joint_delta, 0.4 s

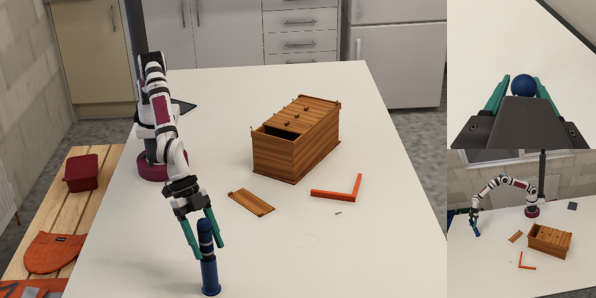R joints 75 50 69 11 40 -50, 209 -583 133, 32 -38 -87, -77 -64 0, 50. Camera 363 -1603 975, -8 87 -49, 100 5 -8

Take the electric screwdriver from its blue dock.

R500502499503497499460
